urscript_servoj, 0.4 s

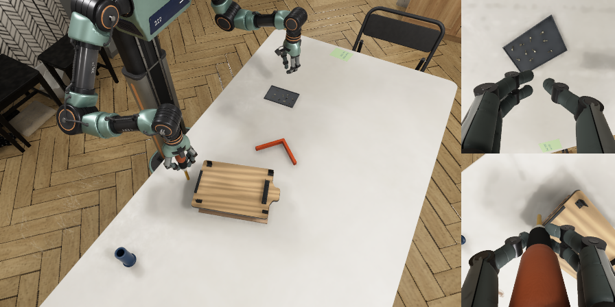R joints -7 42 121 44 -106 -43, 368 -361 216, -1 1 -100, 43 90 0, 19, tips 0 -18 145, 12 17 146, -12 17 146. L joints 9 13 100 14 -109 -28, 457 306 162, -1 0 -100, -87 50 1, 12, tips 0 15 146, 12 -14 147, -12 -14 147. Torso joints 837. Base. Camera 828 -720 1088, -32 45 -83, 86 52 -5
servoj([-0.1215, 0.7336, 2.1085, 0.7704, -1.8482, -0.7572]) # right
rq_move(217) # right
set_thumb([0.000, -0.018, 0.145]) # right
set_index([0.012, 0.017, 0.146]) # right
set_middle([-0.012, 0.017, 0.146]) # right
servoj([0.1591, 0.2334, 1.7450, 0.2457, -1.9074, -0.4811]) # left
rq_move(230) # left
set_thumb([0.000, 0.015, 0.146]) # left
set_index([0.012, -0.014, 0.147]) # left
set_middle([-0.012, -0.014, 0.147]) # left
set_torso([0.837])
set_base([0.000, 0.000, 0.0000])

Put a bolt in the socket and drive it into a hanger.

servoj([-0.1228, 0.7299, 2.1163, 0.7607, -1.8522, -0.7554]) # right
rq_move(247) # right
set_thumb([0.000, 0.015, 0.127]) # right
set_index([0.012, -0.009, 0.135]) # right
set_middle([-0.012, -0.008, 0.132]) # right
servoj([0.1555, 0.2361, 1.7489, 0.2488, -1.9053, -0.4794]) # left
set_torso([0.789])
